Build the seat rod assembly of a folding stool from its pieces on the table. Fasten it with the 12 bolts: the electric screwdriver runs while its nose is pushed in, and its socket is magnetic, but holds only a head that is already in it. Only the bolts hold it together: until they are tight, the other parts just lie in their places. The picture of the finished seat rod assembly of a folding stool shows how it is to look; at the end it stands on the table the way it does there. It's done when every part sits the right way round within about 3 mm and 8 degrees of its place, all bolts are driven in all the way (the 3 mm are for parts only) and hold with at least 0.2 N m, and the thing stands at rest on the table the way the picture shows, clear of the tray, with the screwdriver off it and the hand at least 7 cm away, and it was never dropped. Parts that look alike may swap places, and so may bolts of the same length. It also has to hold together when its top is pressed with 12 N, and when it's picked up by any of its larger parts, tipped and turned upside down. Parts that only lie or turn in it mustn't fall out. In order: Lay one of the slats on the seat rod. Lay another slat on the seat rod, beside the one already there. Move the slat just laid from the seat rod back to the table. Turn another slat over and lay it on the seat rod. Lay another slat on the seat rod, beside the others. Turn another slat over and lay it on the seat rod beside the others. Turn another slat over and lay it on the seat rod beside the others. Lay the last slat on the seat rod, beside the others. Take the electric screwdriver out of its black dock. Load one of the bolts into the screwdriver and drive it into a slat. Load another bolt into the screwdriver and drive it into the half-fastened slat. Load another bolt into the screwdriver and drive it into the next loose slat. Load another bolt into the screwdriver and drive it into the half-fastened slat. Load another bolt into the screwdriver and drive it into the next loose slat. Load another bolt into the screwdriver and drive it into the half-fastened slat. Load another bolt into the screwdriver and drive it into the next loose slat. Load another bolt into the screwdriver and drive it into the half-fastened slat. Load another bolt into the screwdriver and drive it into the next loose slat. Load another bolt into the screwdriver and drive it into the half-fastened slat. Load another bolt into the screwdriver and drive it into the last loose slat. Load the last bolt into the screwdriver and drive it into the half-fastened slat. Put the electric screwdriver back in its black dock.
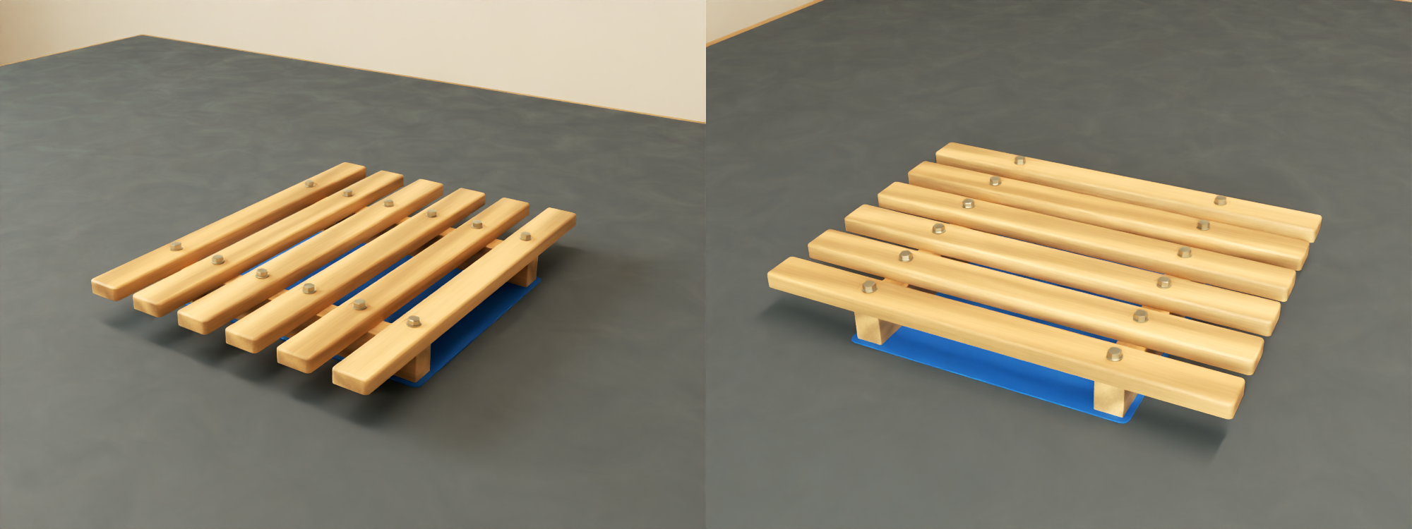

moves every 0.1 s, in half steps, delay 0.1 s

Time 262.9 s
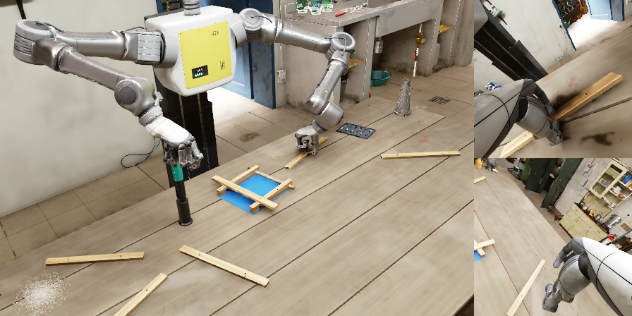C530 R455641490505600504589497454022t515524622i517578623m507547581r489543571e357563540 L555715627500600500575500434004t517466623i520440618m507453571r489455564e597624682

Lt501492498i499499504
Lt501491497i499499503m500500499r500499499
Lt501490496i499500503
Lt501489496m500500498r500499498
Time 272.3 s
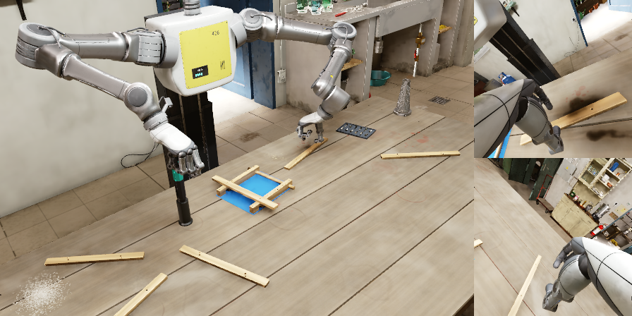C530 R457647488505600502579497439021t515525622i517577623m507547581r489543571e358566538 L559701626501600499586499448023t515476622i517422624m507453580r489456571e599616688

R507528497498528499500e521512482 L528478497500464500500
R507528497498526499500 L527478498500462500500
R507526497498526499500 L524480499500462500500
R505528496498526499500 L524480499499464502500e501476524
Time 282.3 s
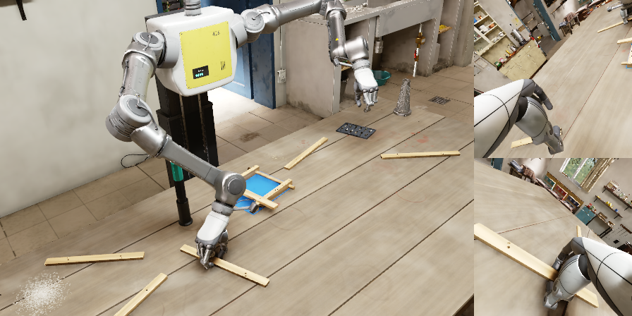C530 R468716478499599490440491420014t516528621i518570624m507547581r489543571e416616518 L611667621499600502482498598023t515476622i517422624m507453580r489456571e591584728

Rt500503501i500495500
Rt501504501i499500500
Rt500503500i501497499m500500499
Rt500508498i501492496m500500497r500500497
Rt501512497i503486494m500500496
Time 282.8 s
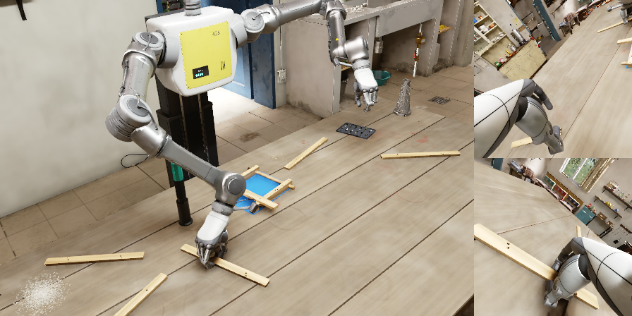C530 R469716478499599489440491420012t516530622i518568624m507547581r489543571e416616518 L611667621499600502482498598023t515476622i517422624m507453580r489456571e591584728

Rt500512497r500500497
Rt500512498i502488495m500500497r500500497
Rt500512498m500500497r500500497
Rt500512498m500500497r500500497
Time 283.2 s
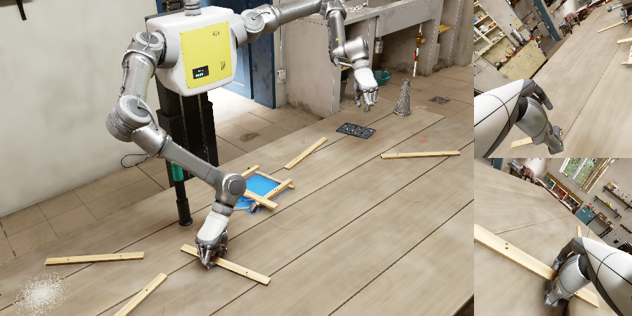C530 R468716478499599489440491420010t517531621i519566623m507547576r489543568e416616518 L611667621499600502482498598023t515476622i517422624m507453580r489456571e591584728

Rt501512497m500500497r500500497
Rt501512497m500500497r500501497
Rt501512497m500500497r500501497
Rt501512498m500500497
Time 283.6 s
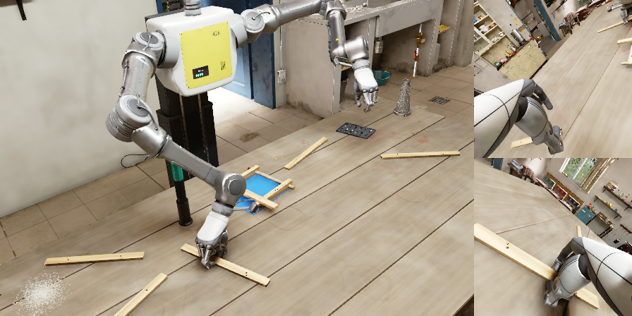C530 R468716478499599489440491420010t517531621i518566623m507547572r489544564e416616518 L611667621499600502482498598023t515476622i517422624m507453580r489456571e591584728

Rt501512498m500500497r500501498
Rt501512498m500501498
Rt501512497m500501498r500501499
Rt501512497m500501499r499502499
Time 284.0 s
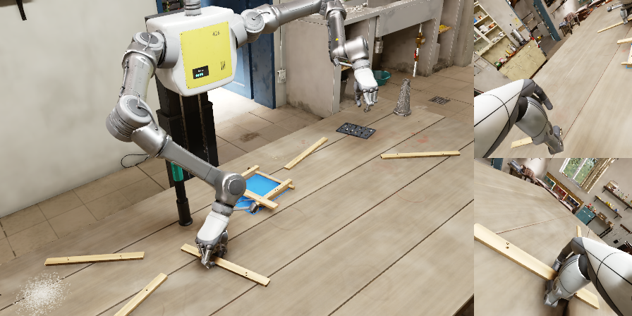C530 R468716478499599489440491420010t517531621i518566623m507548568r489545561e416616518 L611667621499600502482498598023t515476622i517422624m507453580r489456571e591584728

Rt501512497
Rt501512498
Rt501512498
Rt501512498
Rt501512497
Rt501512497
Rt501512497
Rt501512498
Rt501512498
Rt501512498
Rt501512497
Rt501512497
Rt501512497
Rt501513498
Rt501513498
Rt501512498
Rt501512497
Rt501512497
R497502501t501512497 L495496497498500499500t500501500i500499500
R497490501t501512497e506490499 L491486492494502501500
R497472501t501512497 L485472486491506503500
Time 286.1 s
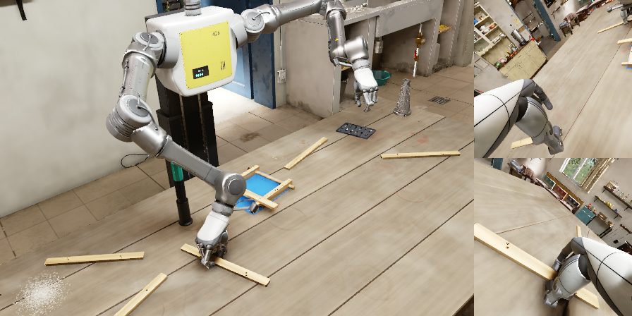C530 R468716478499599490440491420010t517531621i518566623m507548568r488547560e416616518 L610666621499600501482499598023t515477622i517422624m507453580r489456571e591584728

R501448506504500498500t501513497 L478454479482510505500
R507434514508502495500t501513497 L472442473475512510500
R523434527512504489500t501513497 L467434469471514512500
R536444537519504481500t500512497e492462495 L467434467471516512500
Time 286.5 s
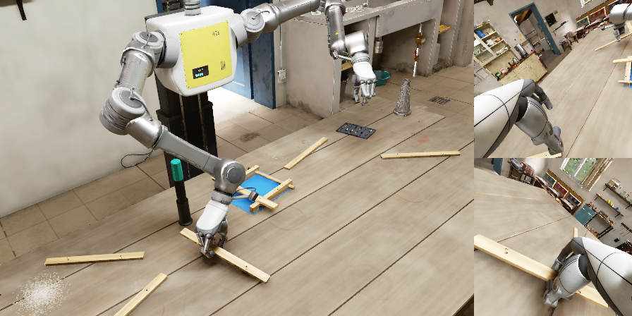C530 R470705480502600493439496421010t517531621i518566623m507548568r488547560e413609517 L605656615493599486489513599024t515477622i517421624m507453580r489456571e589580729

R541454543523504479500t500512497 L468444465471516512500
R545458545526506478500t500512496 L469454463469516511500
R543462544526506478500t500513496 L469464463471516512500
R542462546525504480500t500513496 L466470464471516512500
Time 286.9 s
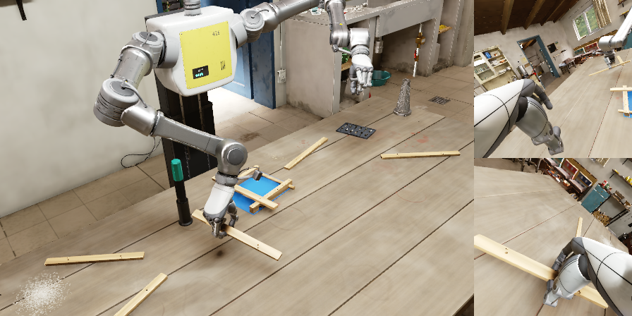C530 R480696490517598509437518424010t517531621i518566623m507548568r488547560e410602516 L599645606482592466499534594024t515477622i517421624m507453580r489456571e589577729

R541462550523504479500t500512497e498482499 L463474462471516512500
R542462549524506477500t500512497 L464478460470516514500
R541464548526506478500t500512497 L464486460470516514500
R539466547526506478500t500513496 L467492462470516514500
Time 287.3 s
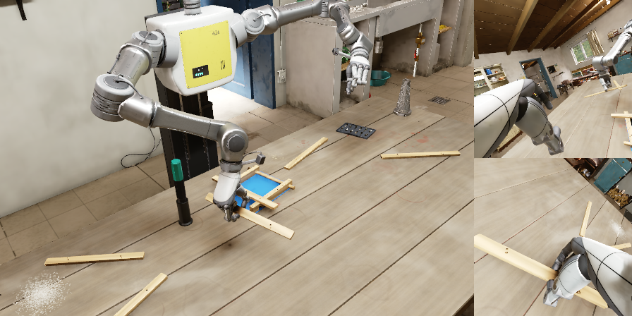C530 R489689499531592522439537430010t517531621i518566623m507548568r488547560e408598516 L592640597471583451505552585024t515477622i517421624m507453580r489456571e592587727

R539466547524504477500t500513496 L469496463471516512500e501644477
R539466547524504477500t500513496 L468502461471516512500
R542464549526506478500t500512497e500496500 L468506461470516514500e480660454
R544462550526506478500t500512497 L467508459468516513500e467660443
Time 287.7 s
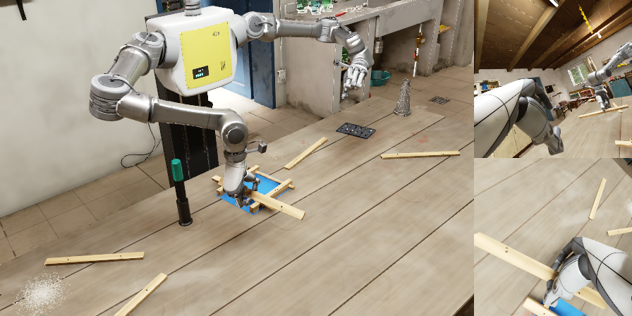C530 R500681511548579538445560443010t517531621i518566623m507548568r488547560e406598516 L584638586456565438509572569024t515477622i517421624m507453580r489456571e592615723

R546464551524504477500t500512497 L468514461469514511500
R544466550524504477500t500513496 L468516461471516512500
R543466551524506477500t500513496 L467518459471516512500e445622415
R542468553524506477500t500513496 L468520458471516512500
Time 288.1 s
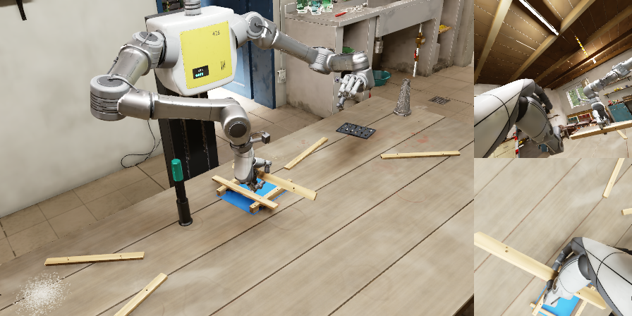C530 R511673522561563548454577457010t517531621i518566623m507548568r488547560e407598516 L577640577443545431509586550024t515477622i517421624m507453580r489456571e584645710

R544466554524504477500t500512496 L465526458470516514500
R546466551526504478500t500512496 L467528459471514512500e437578402
R547466549526506478500t500512497 L469534459471514512500e428570394
R545468548524506477500t500512497 L468538458471516512500
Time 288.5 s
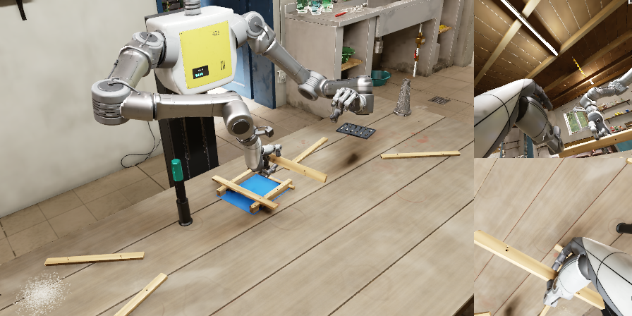C530 R521665534571544555465590473010t517531621i518566623m507548568r488547560e407601516 L570645568432524430505596528024t515477622i517421624m507453580r489456571e570666691

R544470550524506477500t500512497 L465544458471516512500
R544472550524504477500t500512496 L462542456472516510500e443522389
R541474548521504478500t500512496 L449532453476512508500
R533476541519504481500t500512496e514524504 L443520452484510506500
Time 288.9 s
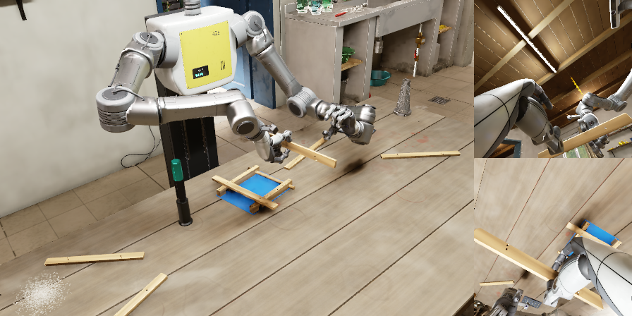C530 R530659543578525557477597489010t517531621i518566623m507548568r488547560e409607517 L563653559424504435499600508024t515477622i517421624m507453580r489456571e556675668

R523482531516504486500t500512497 L454506461e474494445
R516486520508502491500t500512497 L470498476498502499500
R507494512t500512497 L487498491
R501496506501500498500t500512497
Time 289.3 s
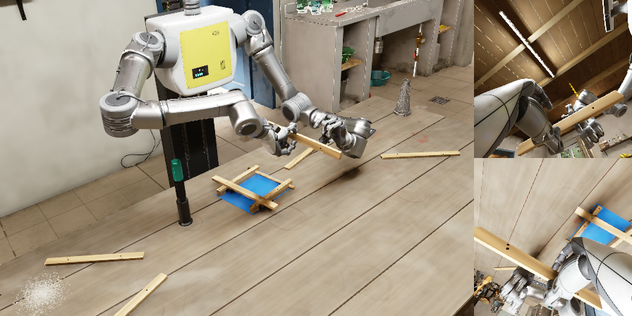C530 R536655550581510557488599500010t517531621i518566623m507548568r488547560e411611518 L552655550421497438496600500024t515477622i517421624m507453580r489456571e549676656

Rt500512496
Rt500512496
Rt500512496 L499498502
Rt500512497
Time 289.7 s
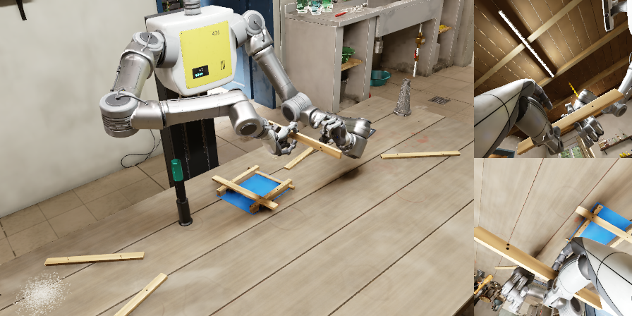C530 R536655550581510557488599500010t517531621i518566623m507548568r488547560e411611518 L553655550421497438496600501024t515477622i517421624m507453580r489456571e549676656

Rt500512497
Rt500512497
Rt500512497
Rt500512496
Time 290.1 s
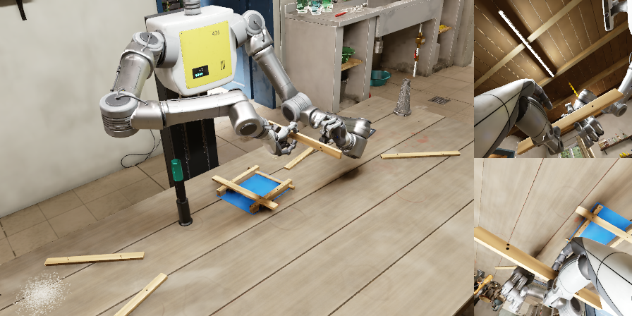C530 R536655550581510557488599500010t517531621i518566623m507548568r488547560e411611518 L553655550421497438496600501024t515477622i517421624m507453580r489456571e549676656

Rt500512496
Rt500512496
Rt500512497
Rt500512497
